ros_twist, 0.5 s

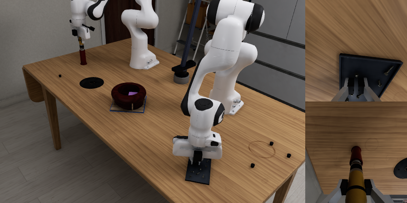R 363 -622 175, 1 0 -100, -1 100 0, 29. L 507 570 18, 4 4 -100, -69 73 0, 7. Camera 1236 1090 859, -57 -63 -53, -75 66 3

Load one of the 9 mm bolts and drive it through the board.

right_twist: {linear: {x: 0.000, y: 0.000, z: 0.000}, angular: {x: 0.00, y: 0.00, z: 0.00}}
right_gripper: {position: 0.000}
left_twist: {linear: {x: -0.001, y: 0.000, z: -0.003}, angular: {x: 0.00, y: 0.00, z: 0.00}}
left_gripper: {position: 0.009}
